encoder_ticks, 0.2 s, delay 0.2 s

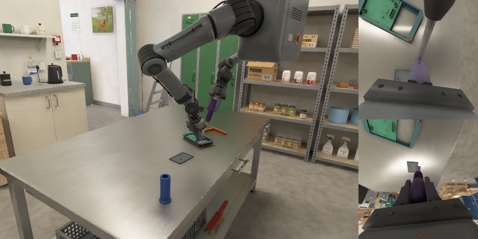R joints 70 45 -110 126 -36 -19 48, 290 -38 245, -1 54 -84, -97 -23 -13, 34. L joints 59 38 -116 106 -29 -23 -129, 288 77 99, 0 -38 -93, -100 0 0, 2. Torso joints 593. Base. Camera -387 1042 561, 62 -73 -29, -76 -65 3
2846,2558,802,3478,1642,1836,2591,34,2716,2476,729,3257,1714,1786,582,2,593,0,0,2048

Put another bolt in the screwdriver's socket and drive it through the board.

2846,2559,802,3478,1644,1837,2590,24,2716,2476,729,3257,1715,1786,581,16,593,0,0,2048
